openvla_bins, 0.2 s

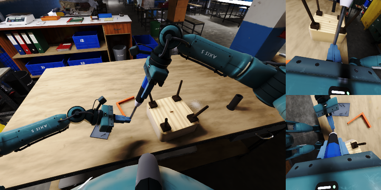R 4 -11 451, -36 74 57, -15 -65 75, 32. L -70 115 545, 88 18 44, 22 66 -71, 0. Base. Head 2 43. Camera 591, 0 -73 -68

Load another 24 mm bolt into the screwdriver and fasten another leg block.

128 128 128 128 128 128 1 126 132 131 128 128 128 8 128 128 128 128 128
